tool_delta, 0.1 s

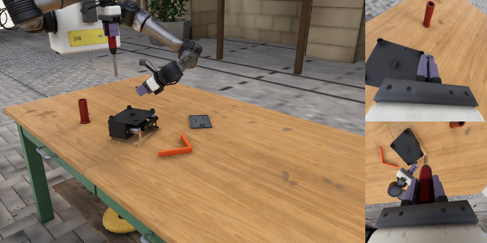R -292 179 1360, 1 100 0, -69 1 72, 30. L -189 424 1348, -81 54 25, 27 -4 96, 3. Base. Camera 1363, -1 39 92, 100 2 0

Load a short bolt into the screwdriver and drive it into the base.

R500500499500500500470 L532487538501516504497 B500500500
